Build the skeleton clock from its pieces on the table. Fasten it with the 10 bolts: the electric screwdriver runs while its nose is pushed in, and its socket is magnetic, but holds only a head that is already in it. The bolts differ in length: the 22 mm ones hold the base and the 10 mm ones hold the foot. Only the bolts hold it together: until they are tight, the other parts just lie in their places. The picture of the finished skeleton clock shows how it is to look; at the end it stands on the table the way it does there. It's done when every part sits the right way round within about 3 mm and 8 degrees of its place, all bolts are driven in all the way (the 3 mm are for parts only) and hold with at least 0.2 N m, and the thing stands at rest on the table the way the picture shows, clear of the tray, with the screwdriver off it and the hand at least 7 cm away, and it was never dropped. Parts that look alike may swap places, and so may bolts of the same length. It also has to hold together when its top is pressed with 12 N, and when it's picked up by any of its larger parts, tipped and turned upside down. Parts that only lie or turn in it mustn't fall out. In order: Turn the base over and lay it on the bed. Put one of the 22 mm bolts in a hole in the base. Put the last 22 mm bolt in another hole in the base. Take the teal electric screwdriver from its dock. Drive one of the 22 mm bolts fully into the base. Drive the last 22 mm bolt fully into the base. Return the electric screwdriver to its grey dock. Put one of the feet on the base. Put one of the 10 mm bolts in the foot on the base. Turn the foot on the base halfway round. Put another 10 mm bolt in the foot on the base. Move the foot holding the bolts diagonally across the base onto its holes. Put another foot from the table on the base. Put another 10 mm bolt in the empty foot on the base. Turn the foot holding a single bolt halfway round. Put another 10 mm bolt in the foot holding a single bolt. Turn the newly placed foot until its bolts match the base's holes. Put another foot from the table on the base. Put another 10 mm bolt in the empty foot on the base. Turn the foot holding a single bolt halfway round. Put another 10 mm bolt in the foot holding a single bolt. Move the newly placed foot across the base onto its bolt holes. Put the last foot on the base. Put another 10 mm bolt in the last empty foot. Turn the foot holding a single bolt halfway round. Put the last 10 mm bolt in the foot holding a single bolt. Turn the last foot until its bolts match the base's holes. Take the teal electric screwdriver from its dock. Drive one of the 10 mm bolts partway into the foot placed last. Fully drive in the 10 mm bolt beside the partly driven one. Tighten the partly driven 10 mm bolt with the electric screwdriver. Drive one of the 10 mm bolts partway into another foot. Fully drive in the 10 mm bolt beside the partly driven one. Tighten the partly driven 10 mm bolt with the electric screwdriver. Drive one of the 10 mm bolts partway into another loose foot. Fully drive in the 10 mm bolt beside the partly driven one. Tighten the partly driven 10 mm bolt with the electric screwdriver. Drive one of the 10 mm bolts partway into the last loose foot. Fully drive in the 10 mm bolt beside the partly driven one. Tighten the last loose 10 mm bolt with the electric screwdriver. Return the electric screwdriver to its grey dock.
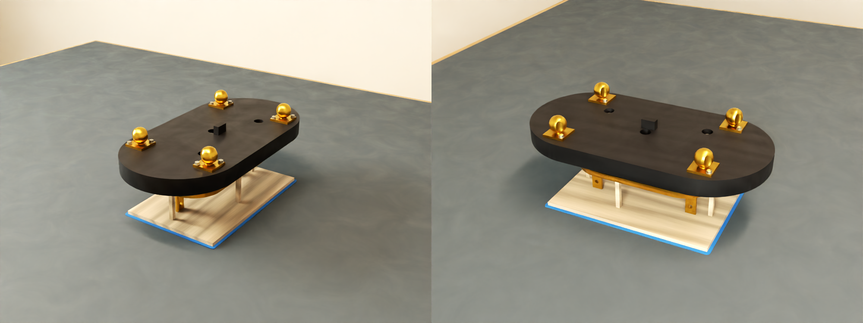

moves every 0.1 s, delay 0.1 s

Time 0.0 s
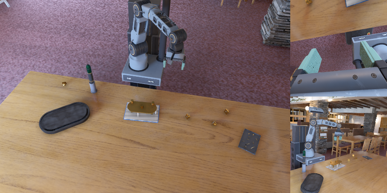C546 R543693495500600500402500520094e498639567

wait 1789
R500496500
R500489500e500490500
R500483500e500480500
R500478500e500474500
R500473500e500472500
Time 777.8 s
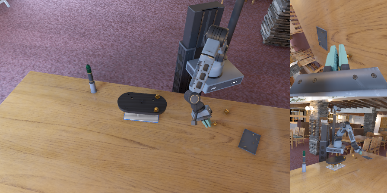C546 R589738424554575461426564522006e593640493

R473495509508524493500
R480497507505518495500
R486498505503512497500
R493499503502507498500
hold
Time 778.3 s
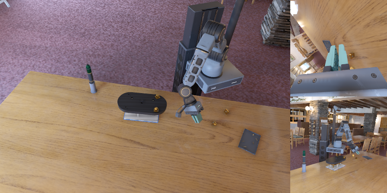C546 R577736428545575451447566553006e590637499

hold
hold
hold
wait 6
R498499501501502499500
R493498503502506498500
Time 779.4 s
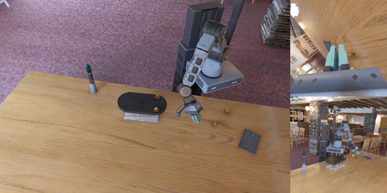C546 R577736428545575451448566554006e590637499

R487498507503511496500
R481497510504517494500
R475497513506523492500
R471496516507527490500
R469496520506530489500
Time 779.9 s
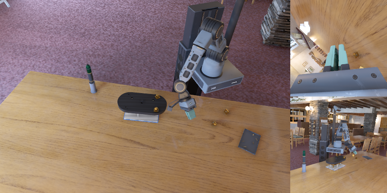C546 R567734433537574444476566572006e588635503

R469496522506531489500
R470495523506531488500
R471495523505530487500
R471495524503531487500
R472495526503531487500
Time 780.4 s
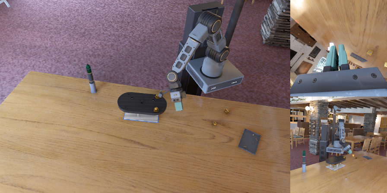C546 R550732446519574435537556574006e586632512

R474495527502530487500
R475495528502530487500
R476495529501530487500
R478495530500530487500
R479495532499531487500
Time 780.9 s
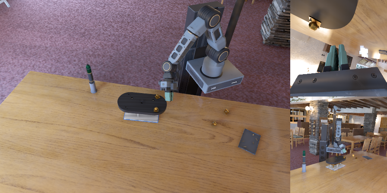C546 R536729462498573432584538539006e586629521

R481496532499530487500
R483498533498530486500
R484500534497530486500
R488506532498528486500
R493515527499524487500
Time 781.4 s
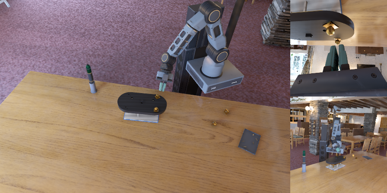C546 R526728481479574436598513483006e589626529

R496522518500517490500
R498524507500509494500
R498520501
R499513499
R500507499
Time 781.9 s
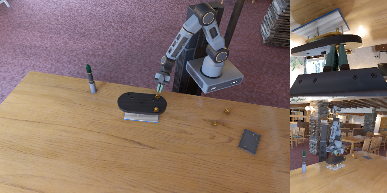C546 R525739487475576440592501462006e582629529

hold
hold
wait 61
R500502499500501499500
R499504498499501498500
R499505498499500498500
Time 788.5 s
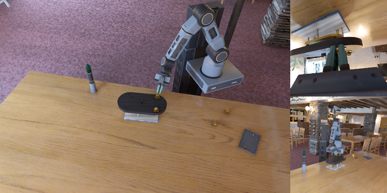C546 R525740487475576440592500461006e581630529

R499505499499500498500
R500505500499501498500
R500504500
R500503500
R500502500
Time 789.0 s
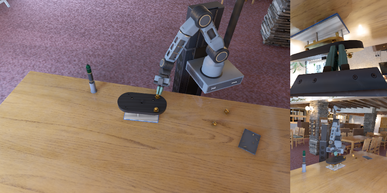C546 R524743486477576439592496461006e578632528

R500502500
hold
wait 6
R500500500500500500514
R500500500500500500506
hold
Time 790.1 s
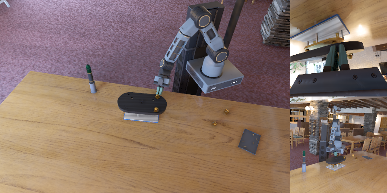C546 R524744486477576439592496461006e577632528

hold
hold
hold
R500499501
R501496503
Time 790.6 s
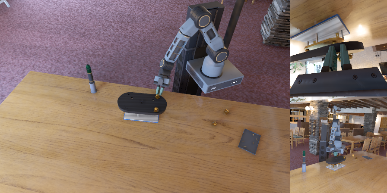C546 R524744486477576439592496461012e577632528

R502494505
R502493505
R502494504
hold
R500499501
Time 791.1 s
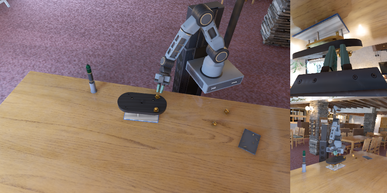C546 R525741489477576439592497461012e580630529

hold
hold
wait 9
R500499499501499500500
R499496498501496502500
R499491495501493506505
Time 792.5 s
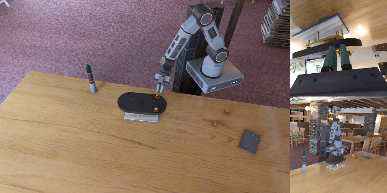C546 R525740488478576440592497462012e580630530

R498483492501487510500
R498479489502482513503
R499481488504477515500
R502486487505474515503
R504491488506472514500
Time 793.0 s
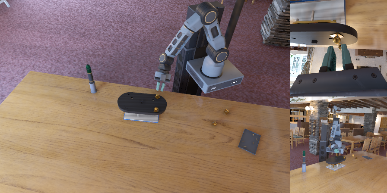C546 R524731483481575436598520495015e585628530

R506496489506472513503
R507497490506472513500
R507498492506472513500
R506499493506471513500
R506501495506472512503
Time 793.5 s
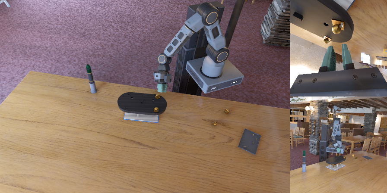C546 R528729478496579439577541548018e585628528

R506501496506472512500
R505501497506472512500
R503502499507472511500
R502503500507471511503
R501503500507471511500
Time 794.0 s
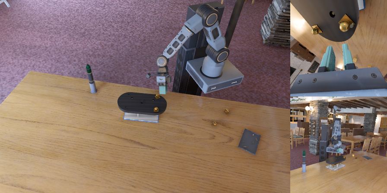C546 R530730476507587451529545584024e584629525

R500503501507471511500
R499503502507471511500
R498504504507471510504
R496504504508471510500
R495504503508471510500
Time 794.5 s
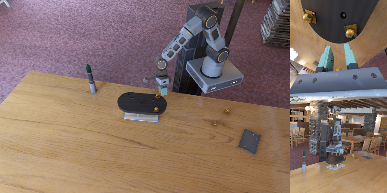C546 R530732477512594469470533590028e583630522

R493503504508471510500
R491503504508471509503
R490502504509471509500
R489502503509472509500
R490502502508473508500
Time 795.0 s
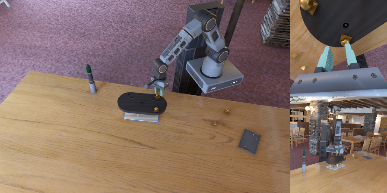C546 R525733479505599490422510561031e581632518

R490503502507478506500
R494504501504488503500
R499505500502496501504
R500504500
hold
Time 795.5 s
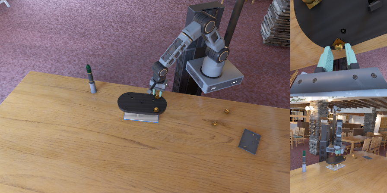C546 R522735480500600500407500538031e580634515

hold
R501500500500501500497
hold
hold
hold
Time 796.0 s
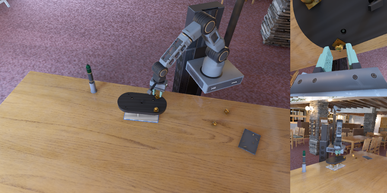C546 R522736480500600500408500539035e580634515

hold
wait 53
R500503500
R500506500
R500508500
R500509500
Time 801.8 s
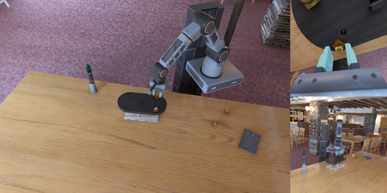C546 R522737480500600500408500539032e579635515

R500509500
R500507500
hold
hold
hold
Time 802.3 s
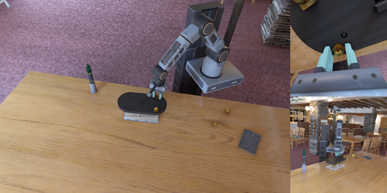C546 R522741480500600500408500539032e578636514

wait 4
R500500500500500500496
hold
hold
hold
R500500500500500500496
hold
R500500500500500500496
